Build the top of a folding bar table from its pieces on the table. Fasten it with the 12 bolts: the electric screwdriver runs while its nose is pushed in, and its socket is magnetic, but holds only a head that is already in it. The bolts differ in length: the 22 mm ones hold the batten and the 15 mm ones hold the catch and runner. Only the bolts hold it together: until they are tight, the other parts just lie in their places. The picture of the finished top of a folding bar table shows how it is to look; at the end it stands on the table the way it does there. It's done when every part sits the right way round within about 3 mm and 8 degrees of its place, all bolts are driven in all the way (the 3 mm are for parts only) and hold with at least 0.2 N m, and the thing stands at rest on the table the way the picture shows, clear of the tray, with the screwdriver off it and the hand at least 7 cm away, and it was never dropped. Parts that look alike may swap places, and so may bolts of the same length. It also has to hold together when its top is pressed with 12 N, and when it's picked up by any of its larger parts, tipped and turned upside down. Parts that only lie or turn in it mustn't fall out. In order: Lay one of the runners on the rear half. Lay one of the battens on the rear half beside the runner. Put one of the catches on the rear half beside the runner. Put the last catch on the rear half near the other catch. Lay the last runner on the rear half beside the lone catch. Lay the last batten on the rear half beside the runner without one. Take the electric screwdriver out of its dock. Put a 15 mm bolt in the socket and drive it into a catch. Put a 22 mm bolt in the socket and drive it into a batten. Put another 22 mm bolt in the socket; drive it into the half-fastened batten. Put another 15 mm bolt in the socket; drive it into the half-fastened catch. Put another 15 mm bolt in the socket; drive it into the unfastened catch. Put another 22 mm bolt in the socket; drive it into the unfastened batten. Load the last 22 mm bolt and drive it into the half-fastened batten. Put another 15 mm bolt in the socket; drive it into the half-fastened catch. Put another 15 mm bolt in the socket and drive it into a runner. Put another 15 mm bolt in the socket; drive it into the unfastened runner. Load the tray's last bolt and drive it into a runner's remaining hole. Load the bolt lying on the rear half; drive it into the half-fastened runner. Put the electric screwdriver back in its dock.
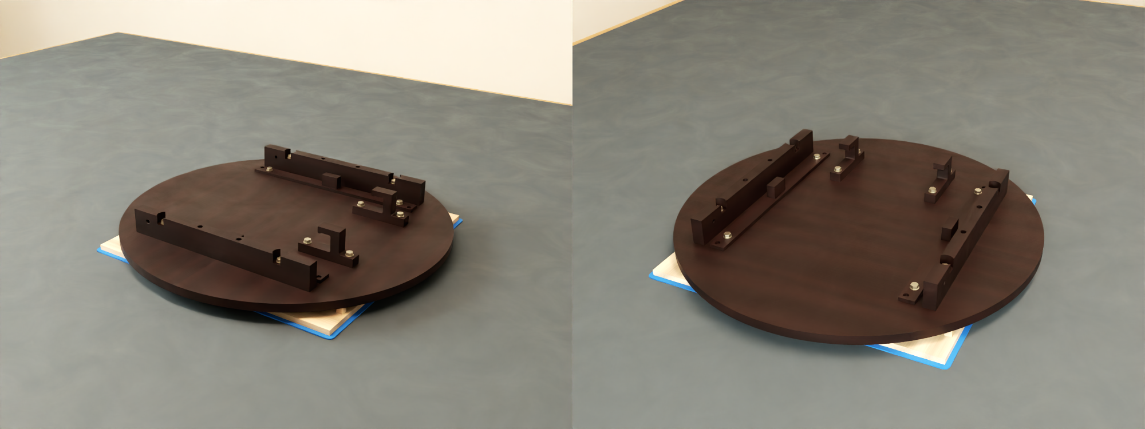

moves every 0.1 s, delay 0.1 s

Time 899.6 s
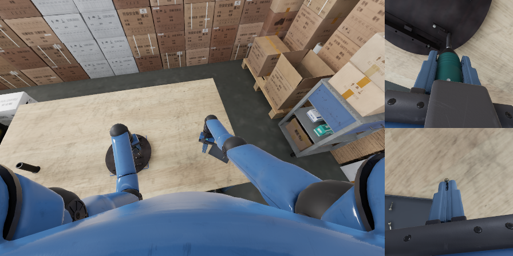C560 R517729339481586452407499536002e540630304 L414708333500600500586500552036e440650259

R479497502494539505500 L500503499
R478497503495541506500
R478496503496541506500 L500503499
R480496504497539507500
R482497504498535507500 L500504499
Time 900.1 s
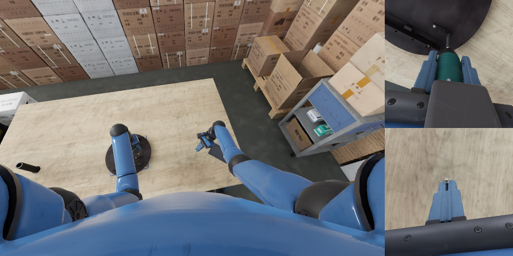C560 R505727341441577477463500593002e548642285 L414708334500600500586500551036e440650259

R485497504498531506500
R489498503499522504500
R494499502500513503500
hold
R499500500
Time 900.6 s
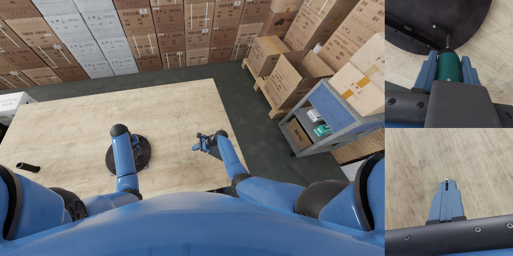C560 R500726342431572498498501600002e549647272 L414708334500600500586500551036e440650259

hold
hold
hold
R500500500500501500500
hold
hold
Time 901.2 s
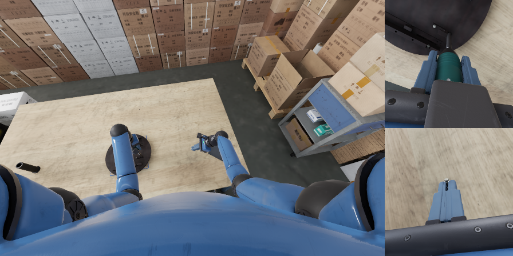C560 R500726342431572499499500600002e549647272 L414708334500600500586500551036e440650259

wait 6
L500502499
L500499499
L501494499
L502489500
R500500500 L508482501499500497500
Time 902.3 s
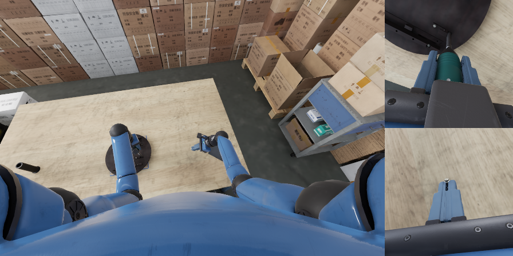C560 R500726342431572499499500600002e550647271 L414707333500600500586500551036e441650258

L516479502500500494500
L528482503500500491500
L539486506500500487500
L545490507500500485500
L547492507501500484500
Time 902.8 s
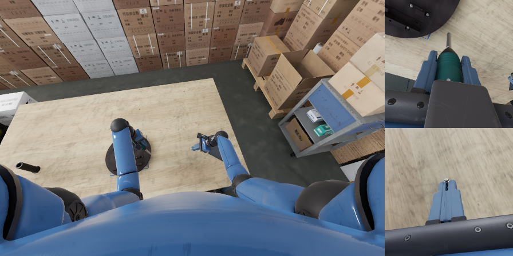C560 R500726342431572499498500600002e549647272 L428698335517599500585486551036e441649260

L550493507501500483500
L553492507500500483500
L554491508500500482500
L553491508501499482500
L546492507501499484500
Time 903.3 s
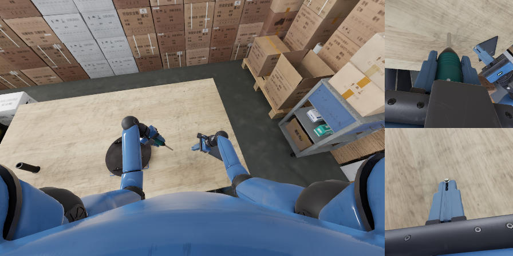C560 R500726342431572499498500600002e549647271 L459694340549587500575458551036e442649261

L538493505500500487500
L527495504500500490500
L517496503501500494500
L508497501500500497500
L503498500
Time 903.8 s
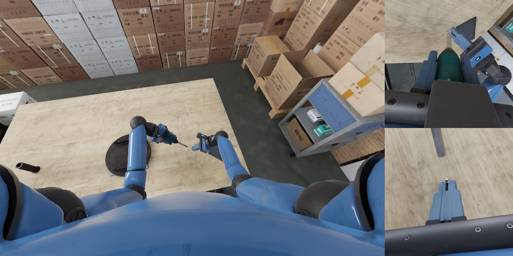C560 R500726342431572499498500600002e549647271 L472692342562579500568447551036e443649262

hold
hold
hold
L500499500501500500500
hold
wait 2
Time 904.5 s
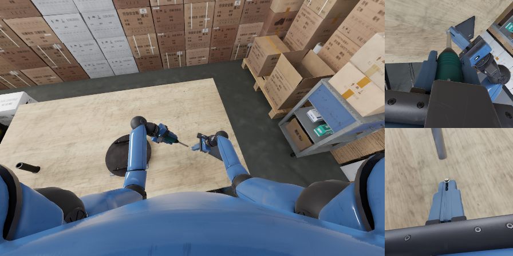C560 R500726342431572499498500600002e549647271 L473691342562579501567446551036e443649262

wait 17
L502501499501501500500
L505504498503503500500
L507506498504505500500
L508507499504505500500
L507507499504505500500
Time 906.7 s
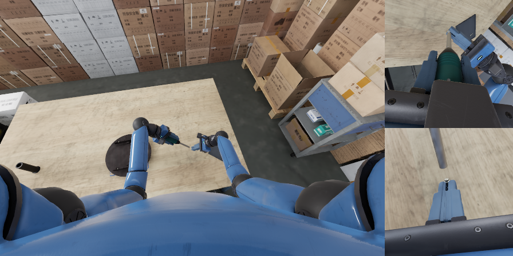C560 R500726342431572499498500600002e549647271 L476694341562579501570444544036e444649261

L506506499504506500500
R500499500 L504504500504506500500
L502502500505505500500
L502502500505505500500
L502501500504505500500
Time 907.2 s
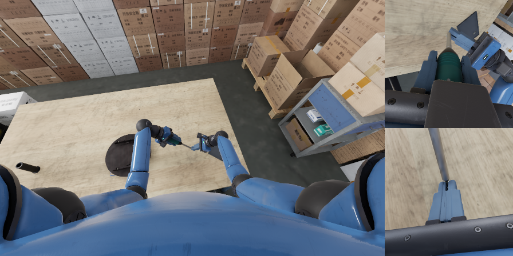C560 R500726342431572499498500600002e549647271 L478697341562579501574441532036e444649261

L501500500506509500500
L501500499511514500500
L501500499513517500500
L501499499514517500500
L501499499514518500500
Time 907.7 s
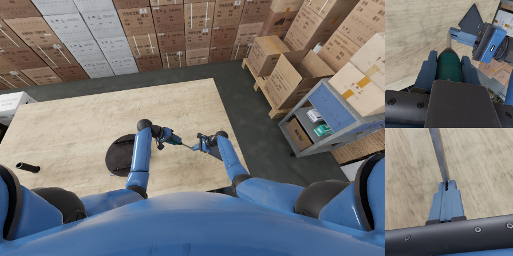C560 R500726342431572499499500600002e549647271 L478697341561579501579439499036e444649261

L501500500514518500500
L501500500513518500500
L501500500513517500500
L501500499514517500500
L501500499514518500500
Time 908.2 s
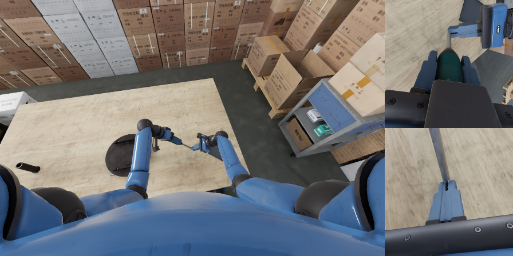C560 R500726342431572499499500600002e549647271 L478697341561579501573444462036e444649261

L501499499514518500500
L501499499514518500500
L501499499514518500500
L501499499513517500500
L501499499509513500500
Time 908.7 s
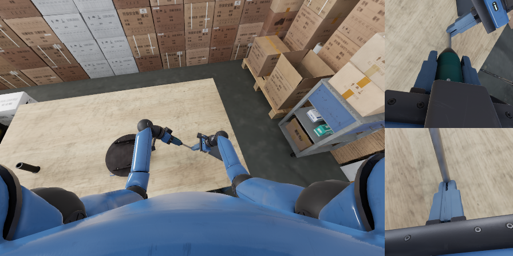C560 R500726342431572499498500600001e549647271 L478697341561579501552461424036e444649261

L501500499504506499500
hold
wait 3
L501500500
hold
hold
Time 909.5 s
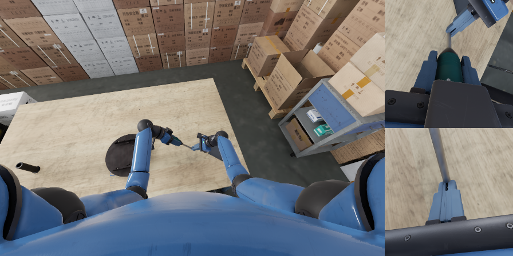C560 R500726342431572499498500600002e550647271 L478698341561579501548464420036e444649261

hold
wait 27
L501499499499499500500
L500498499498497500500
L500498499496495499500
L500499499495494499500
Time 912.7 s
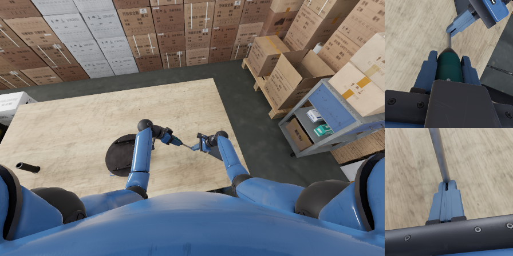C560 R500726342431572499498500600002e549647271 L478697341561579501551462423036e444649261

L501499500493492499500
L501500500489487499500
L500500500486482499500
L500500500485480499500
L500499500484480499500
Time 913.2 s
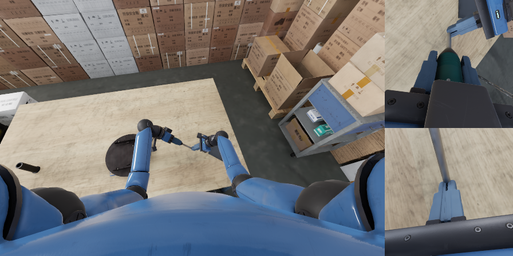C560 R500726342431572499498500600002e549647271 L478698341561579501566449445036e444649261

L501499500484480499500
L501499499485480499500
L500499499485480499500
L500500500484480499500
L500500500484480499500
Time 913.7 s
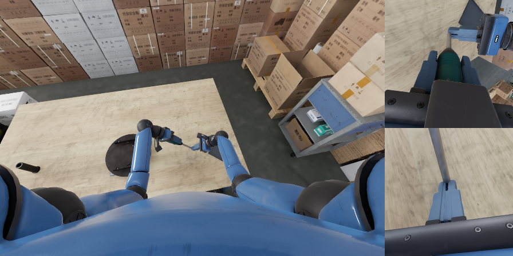C560 R500726342431572499498500600002e549647271 L478698341562579501578439490036e444649261

L500499500485480500500
L500499499485480500500
R500499499 L500499499484480499500
L500500499484480499500
L500500500487484499500
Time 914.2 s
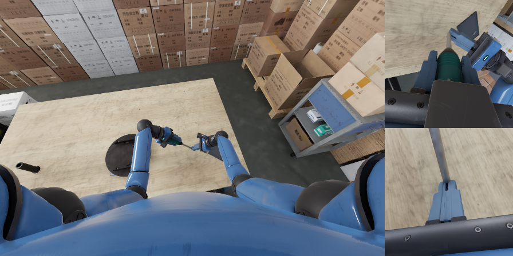C560 R500726342431572499498500600002e549647271 L478698341562579501572443538036e444649261

L501500500493492500500
L502500500
hold
hold
hold
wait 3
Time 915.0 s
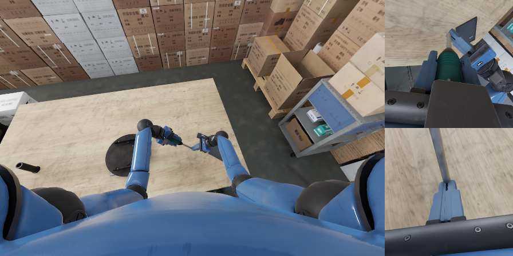C560 R500726342431572499499500600001e550647271 L478698341562579500567447551036e444649262

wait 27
R499499500501500500514
R499499500501500500513 L500499499
L500499499501500499500
L500499499
L500498499
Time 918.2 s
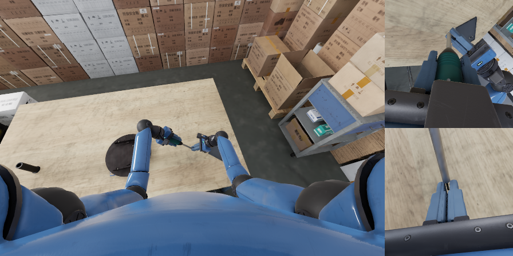C560 R500726342431572499499500600013e549647271 L478698341562578501567446551036e444649261

L498496500
L494494500500500501500
L489491501
R501500499500498500500 L483489503500500502500
R503501498500494499500 L473491506500500505500
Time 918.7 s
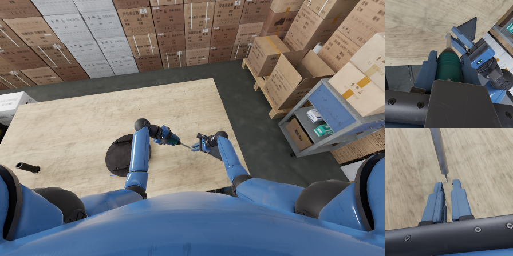C560 R500726342431572498497500600014e549647271 L474694342561579501568447551036e444649262

R505501497500488497520 L463495509500500509500
R509502496501480495500 L454498513500500512500
R514503494502473493500 L449501516499500514500
R518503493503465492500 L446502518499500514500
R521503492504460491500 L447502517500500514500
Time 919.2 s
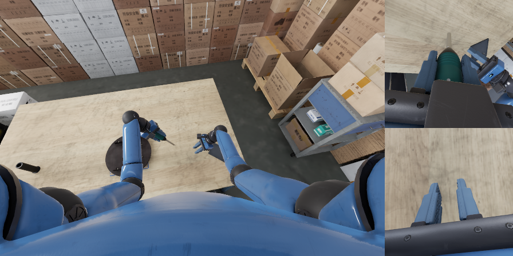C560 R505727339442578478463499593033e548644280 L452694348544590500577462551036e441648269

R522503492506458492500 L449501516500500514500
R522503493507458493500 L450500515500500514500
R522503495508460494500 L448500515500500515500
R522503496509461495500 L447500515500500515500
R522503497509459496500 L448500515500500514500
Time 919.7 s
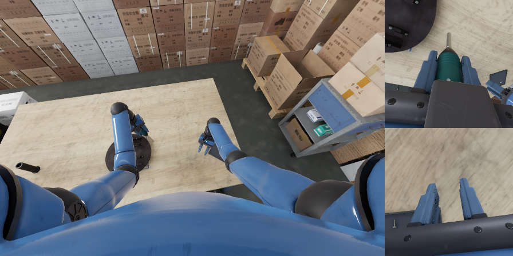C560 R517729336480588458409498541034e544638292 L423695357519598500584483552036e435643280

R522503498510458498500 L452501513500500513500
R521503498510458500500 L463504511500501510500
R521503498510459501500 L476507508500501507500
R519502499509461503500 L488509505501500504500
R518503499509461504500 L496510502
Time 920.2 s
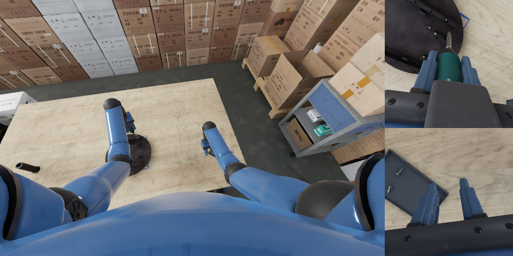C560 R530731335511596474410499457034e544645278 L403699363501600500586499551036e430638288

R518503499508460505500 L500507500500500501500
R517503498507459507500 L500503500
R516503498506458508500
R515503498505459509500
R514503498503460509500
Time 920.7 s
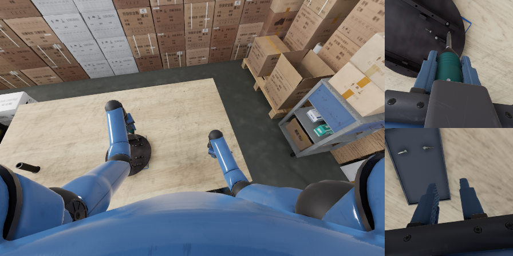C560 R538733334508600496466499406034e549649262 L403701364501600500586500551036e429638289

R514503497502461509500 L501499500
R514502497501460509500
R515502496499459510500
R516502495497458509500
R515502494496459508500
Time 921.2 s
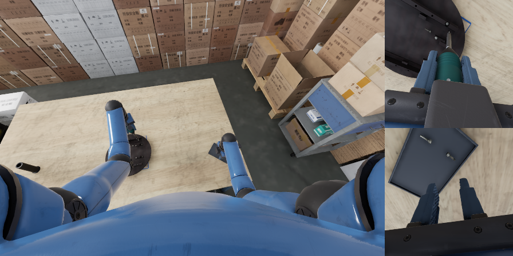C560 R547734333492600496541499409034e552650260 L403702364501600500586500551036e429638289

R513501494496465507500
R511501496496472506500
R508501497497480504500
R505500498498487502500
hold
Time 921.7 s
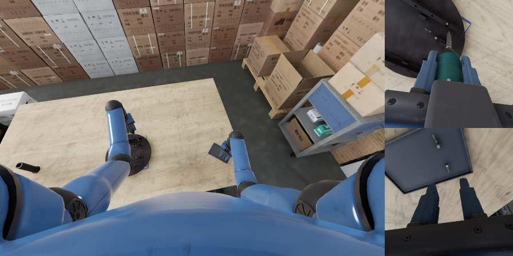C560 R552735330487598484579501438034e554649265 L403702364501600500586500551036e429638289

hold
hold
L500498500
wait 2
R500500500500499500500
hold
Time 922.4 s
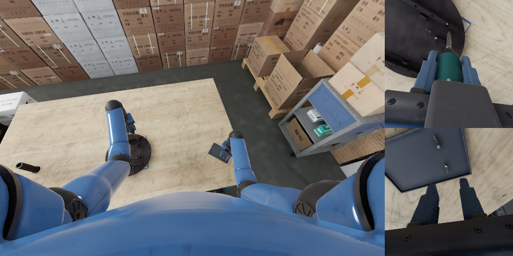C560 R552735330487598484579500439034e554649265 L403701364501600500586500551036e429638289

R500499500500500500500
hold
hold
R501500499
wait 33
R500500500500500500475
R500501500 L501500499
R500502500 L501502498
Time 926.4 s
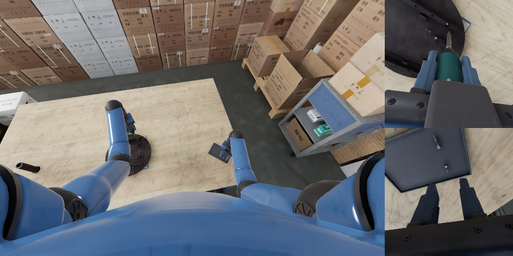C560 R552735331487598484579500439034e554649266 L403702364501600500586500551036e430638289

R500505499 L501504498
R500507499 L500504499
R500509500 L500503499
R500511500 L500502500
R500511500 L501501500
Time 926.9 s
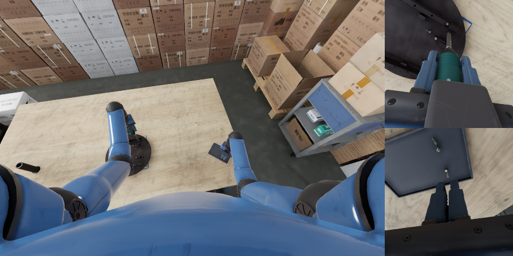C560 R552739331487598483579500439008e554648267 L403704363501600500586500551036e430638289

R501510499 L501500500
R501507500 L500500499
R500503500 L500501499
R500501500500499500500 L500501499
L500501500
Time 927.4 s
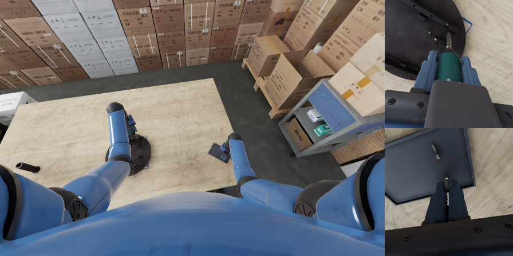C560 R552743331487598483580500440008e554648270 L403705363500600500586500551036e430638289

hold
hold
hold
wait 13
R500501499 L500500499
R500502499500500500503 L500501499
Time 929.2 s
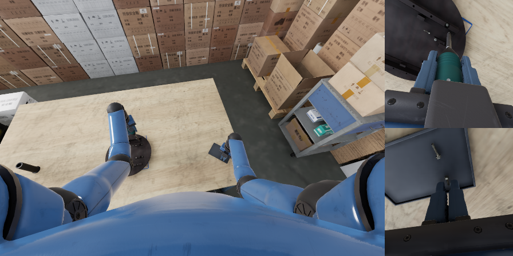C560 R552743331487598483580500440008e554648270 L403706363501600500586500551036e430638289

R500502500500500500503 L500502499
R500502500500500500503 L500503500
R500502499500500500503 L500503500
R500502500500500500503 L500503499
R500501500500500500496 L501503499
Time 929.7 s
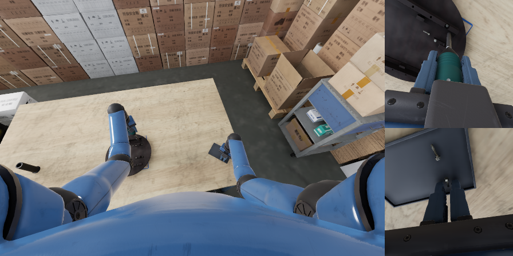C560 R552745330487598483580500440011e554647271 L403707364500600500586500551036e429638289

L500504499
L500504499
R501500501 L500504499
R501500502
R502499503 L501504499
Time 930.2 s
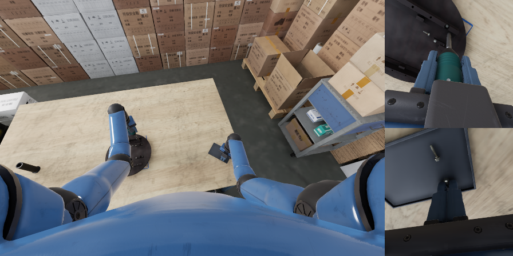C560 R552745331487598483580500440005e554647272 L403708364500600500586500551036e429638290

R502500504502500499500
R502500504504500497500
R501501502507500495500
R500501501509500493500 L500504499
R500502500508500494500
